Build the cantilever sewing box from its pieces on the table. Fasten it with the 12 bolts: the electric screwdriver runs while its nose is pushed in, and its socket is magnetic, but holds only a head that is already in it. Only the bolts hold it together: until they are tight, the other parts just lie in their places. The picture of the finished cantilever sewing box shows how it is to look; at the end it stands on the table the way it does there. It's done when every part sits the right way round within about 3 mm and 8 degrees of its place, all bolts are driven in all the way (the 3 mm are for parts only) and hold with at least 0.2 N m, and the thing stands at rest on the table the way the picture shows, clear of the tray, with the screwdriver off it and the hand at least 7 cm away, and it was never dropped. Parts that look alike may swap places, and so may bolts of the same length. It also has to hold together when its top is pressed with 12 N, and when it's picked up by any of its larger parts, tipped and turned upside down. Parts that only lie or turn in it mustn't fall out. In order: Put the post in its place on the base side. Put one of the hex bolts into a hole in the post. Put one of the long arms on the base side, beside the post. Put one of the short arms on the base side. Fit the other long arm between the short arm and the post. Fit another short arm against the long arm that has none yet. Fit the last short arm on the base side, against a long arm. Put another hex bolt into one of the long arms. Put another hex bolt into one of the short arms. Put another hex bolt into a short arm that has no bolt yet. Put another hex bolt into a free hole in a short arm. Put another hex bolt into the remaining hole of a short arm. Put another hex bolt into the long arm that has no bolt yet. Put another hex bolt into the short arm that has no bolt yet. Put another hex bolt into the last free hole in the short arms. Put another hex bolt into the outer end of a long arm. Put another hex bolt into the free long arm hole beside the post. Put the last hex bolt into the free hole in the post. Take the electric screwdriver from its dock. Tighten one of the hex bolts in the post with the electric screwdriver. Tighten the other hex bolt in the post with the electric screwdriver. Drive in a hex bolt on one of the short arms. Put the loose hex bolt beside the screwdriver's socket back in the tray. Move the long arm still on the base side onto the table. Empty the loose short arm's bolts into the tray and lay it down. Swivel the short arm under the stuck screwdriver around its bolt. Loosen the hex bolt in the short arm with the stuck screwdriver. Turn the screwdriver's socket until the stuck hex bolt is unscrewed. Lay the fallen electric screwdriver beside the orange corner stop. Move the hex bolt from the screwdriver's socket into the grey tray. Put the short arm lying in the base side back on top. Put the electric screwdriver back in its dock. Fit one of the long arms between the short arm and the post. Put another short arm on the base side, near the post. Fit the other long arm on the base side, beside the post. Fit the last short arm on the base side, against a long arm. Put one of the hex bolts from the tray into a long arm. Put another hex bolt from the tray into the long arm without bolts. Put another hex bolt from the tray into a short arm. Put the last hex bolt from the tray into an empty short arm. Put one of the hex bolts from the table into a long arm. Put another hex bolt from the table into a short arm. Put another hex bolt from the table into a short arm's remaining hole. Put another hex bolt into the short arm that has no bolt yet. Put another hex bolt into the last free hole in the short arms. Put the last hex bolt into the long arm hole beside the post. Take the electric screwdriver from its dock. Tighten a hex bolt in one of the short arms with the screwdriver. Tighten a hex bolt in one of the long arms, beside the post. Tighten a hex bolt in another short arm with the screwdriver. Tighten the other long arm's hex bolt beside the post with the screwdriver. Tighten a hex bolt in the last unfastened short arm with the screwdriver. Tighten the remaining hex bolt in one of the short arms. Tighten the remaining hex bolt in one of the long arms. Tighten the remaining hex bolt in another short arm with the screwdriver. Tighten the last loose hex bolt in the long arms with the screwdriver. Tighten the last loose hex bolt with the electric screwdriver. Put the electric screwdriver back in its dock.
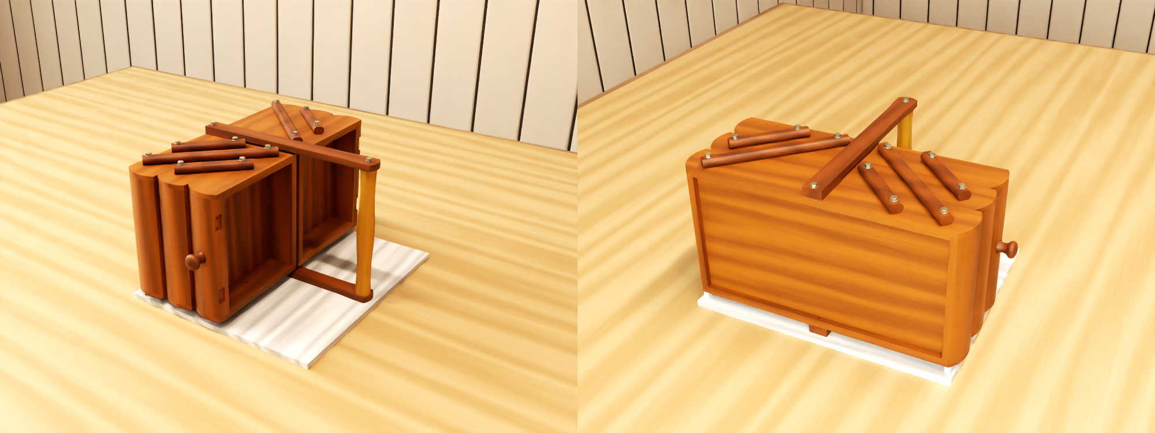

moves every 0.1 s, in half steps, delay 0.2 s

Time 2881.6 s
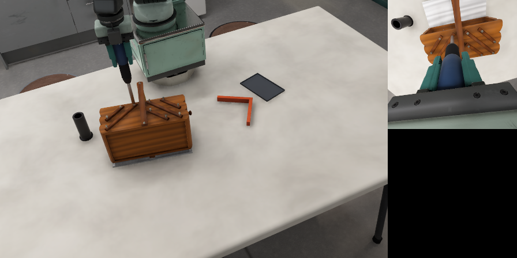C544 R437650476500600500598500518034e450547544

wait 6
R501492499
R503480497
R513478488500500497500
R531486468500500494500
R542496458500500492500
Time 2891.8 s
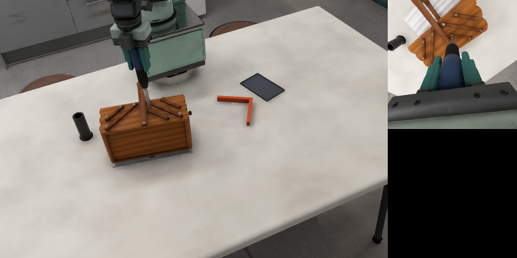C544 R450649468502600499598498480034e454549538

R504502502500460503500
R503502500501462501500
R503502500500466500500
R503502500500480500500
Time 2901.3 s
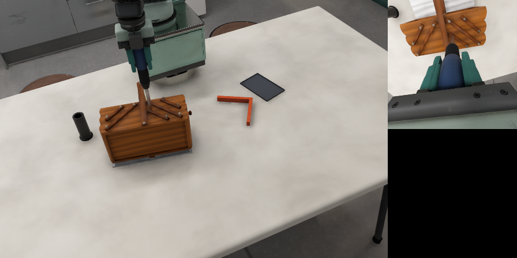C544 R452650468500600498598501518034e454549539

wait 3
R500500500
R499498501
R500498503
R500498500500500500500
hold
R500500500
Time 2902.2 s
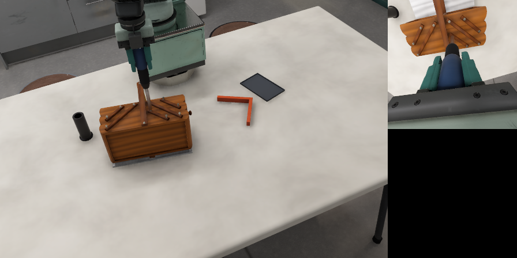C544 R452650468500600498598501517034e454549539

R500504500
R500508500
R500510500
R500508500
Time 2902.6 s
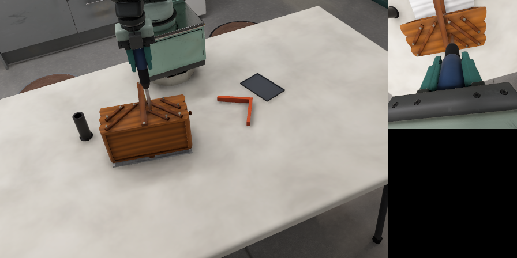C544 R452650468500600499598500518034e454549539

R500508500
hold
hold
hold
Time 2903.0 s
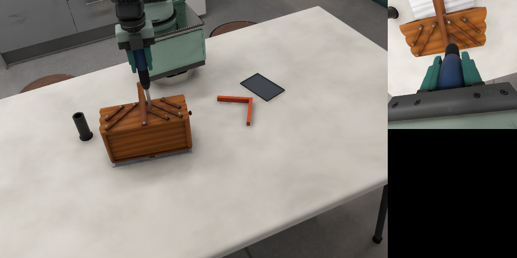C544 R452651468500600499598500518034e454549538

R499508499
hold
hold
hold
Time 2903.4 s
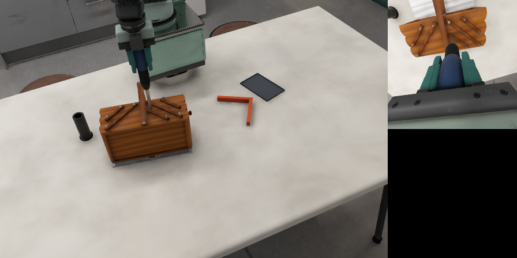C544 R452651468500600499598500518034e454549538

hold
hold
R500508500
hold
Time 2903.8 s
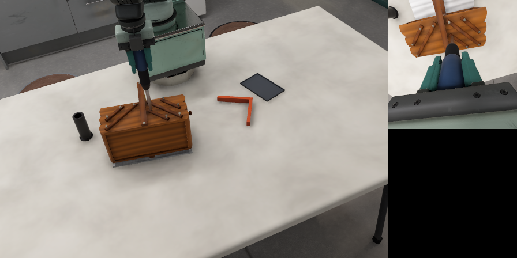C544 R452651468500600499598500518034e454549538

hold
hold
hold
hold
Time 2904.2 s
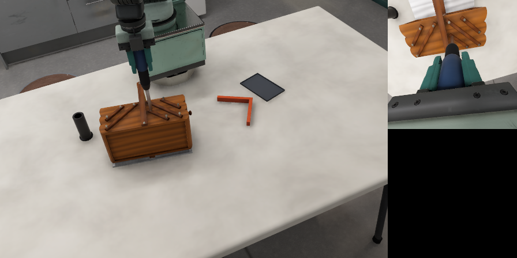C544 R452651468500600499598500518034e454549538

hold
R500508500
hold
hold
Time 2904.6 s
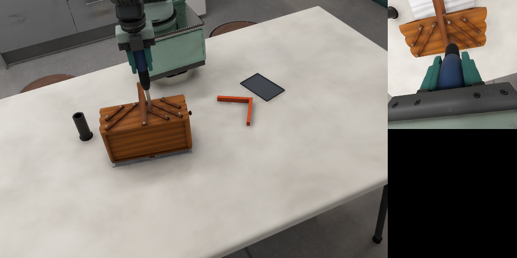C544 R452651468500600499598500518034e454549538

hold
hold
hold
R499508499
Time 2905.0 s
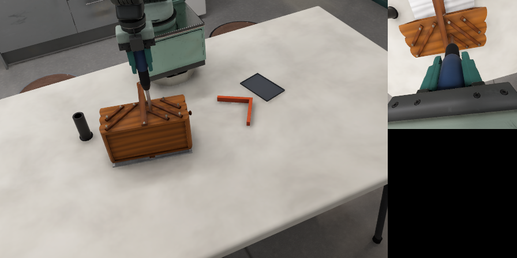C544 R452651468500600499598500518034e454549538

hold
hold
hold
R500508500
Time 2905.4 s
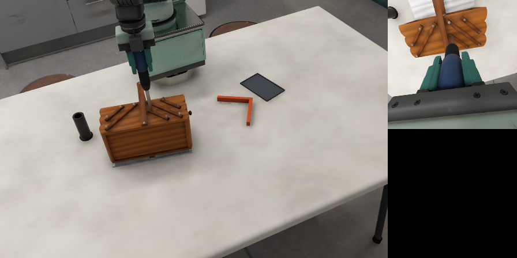C544 R452651468500600499598500518034e454549538

hold
hold
hold
hold
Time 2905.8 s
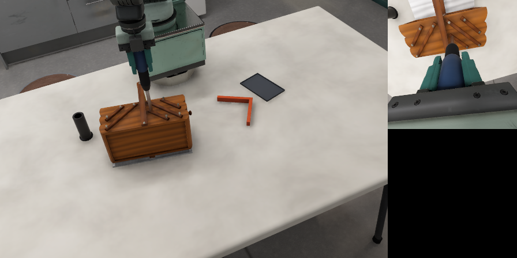C544 R452652468500600499598500518034e454549538

hold
hold
R500508500
hold
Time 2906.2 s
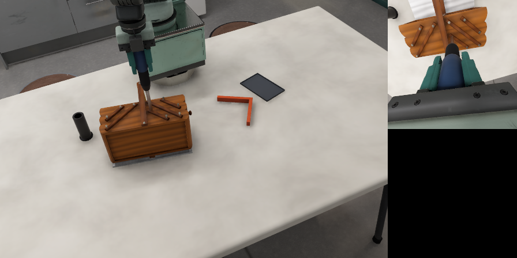C544 R452652468500600499598500518034e454549538

hold
hold
hold
R500508500
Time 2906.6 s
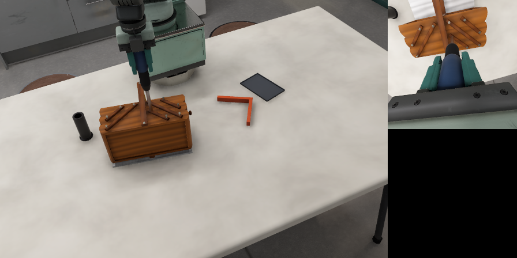C544 R452652468500600499598500518034e454549538

hold
hold
hold
hold
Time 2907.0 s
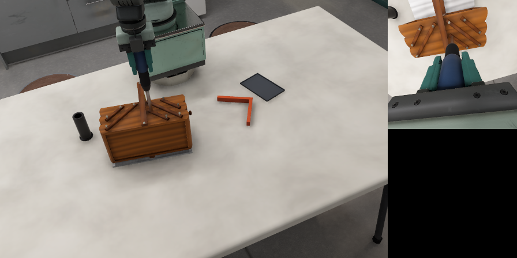C544 R452652468500600499598500518034e454549538

R499508499
hold
hold
hold
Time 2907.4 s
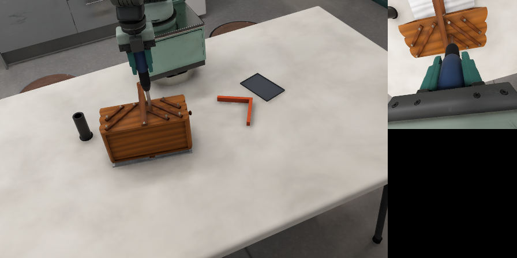C544 R452652468500600499598500518034e454549537

hold
hold
hold
hold
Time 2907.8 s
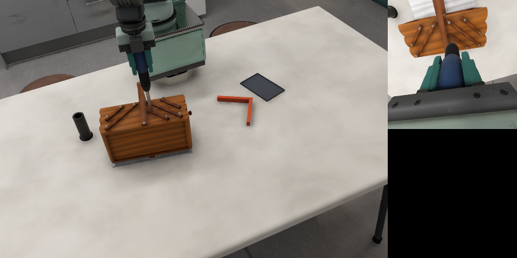C544 R452652468500600499598500518034e454549537

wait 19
R500502500
R500498500
R500496500
R499494501
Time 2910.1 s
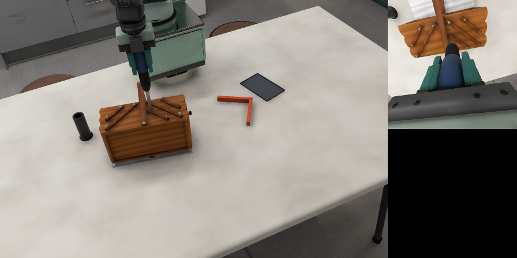C544 R452652468500600499598500518034e454549538

R500492500
R499490499
hold
R500494500
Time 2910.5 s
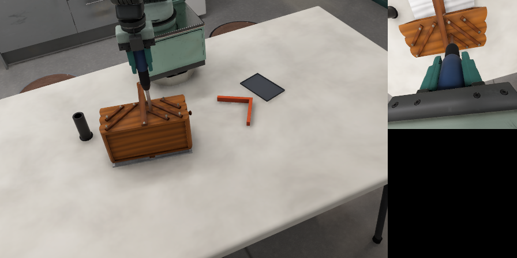C544 R452651468500600498598500518034e454549538

hold
hold
hold
hold
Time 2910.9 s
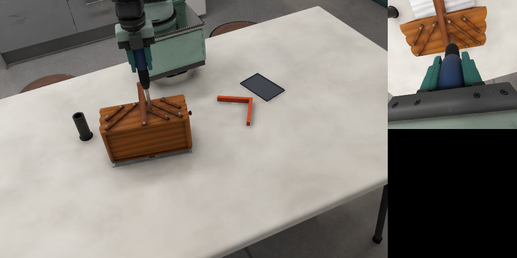C544 R452650468500600498598501518034e454549539

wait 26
R499488501
R498478504499500499500
R494480517497500497500
R486490535495500494500
R482496542493500493500
R483498540495500491500
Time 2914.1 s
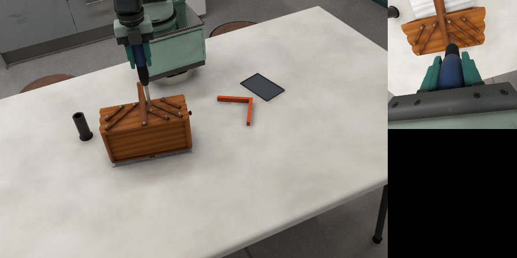C544 R451647471501600496598499518034e452547545

R488502528
R494508514499500499500
hold
hold
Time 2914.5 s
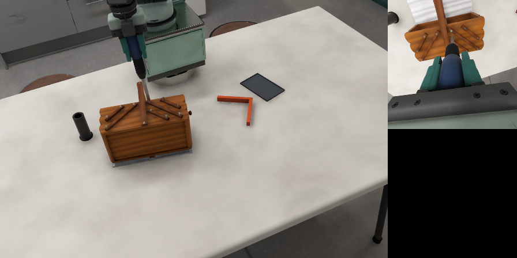C544 R447647478506600493598495518034e450545550

R500498500
hold
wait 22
R500498503
R500498508
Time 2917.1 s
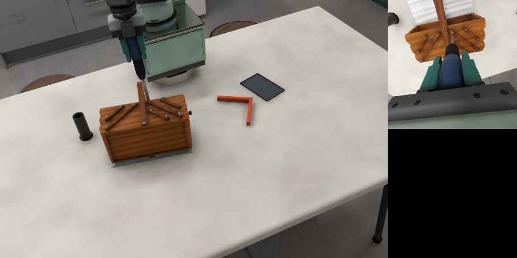C544 R447648478506600493598495518034e450545551

R500500511
R501500513
R500500511
hold
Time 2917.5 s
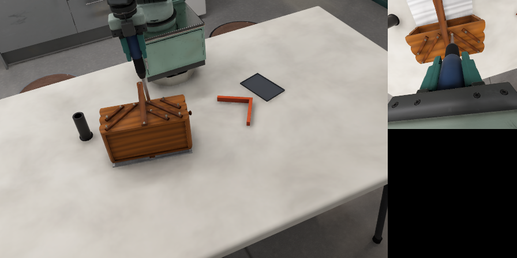C544 R447649480506600493598495518034e450545552

R500500503
hold
hold
hold
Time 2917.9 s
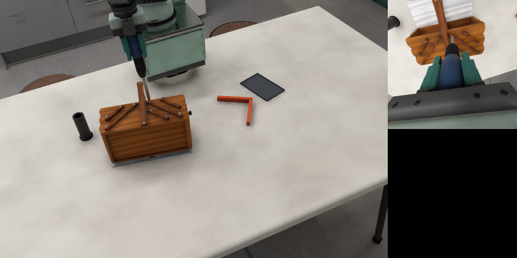C544 R447649481506600493598495518034e450545553

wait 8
R501498501499500501500
hold
hold
hold
hold
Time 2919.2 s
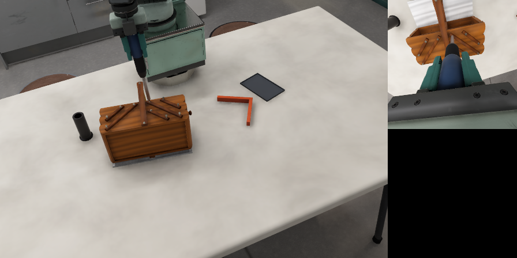C544 R447649482505600492598496518034e450545554

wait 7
R500500500
hold
R500500500
R500500500
hold
R500500500500488500500
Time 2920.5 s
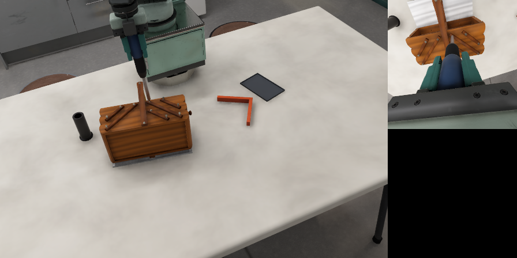C544 R447649482505600492598496518034e450545553

R500500500499472501500
R500500500497464503500
R499498501497464503500
R499498501499462501500
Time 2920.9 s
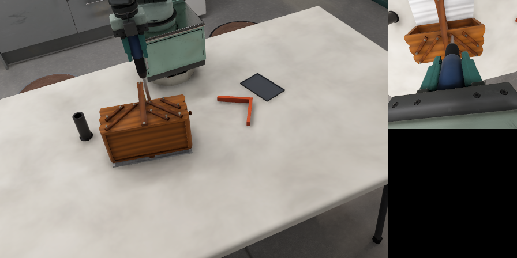C544 R447650482506600492595497531034e450545553

R500498500499462501500
R501498499499486501500
R501498499500516500500
R500498500501534499500
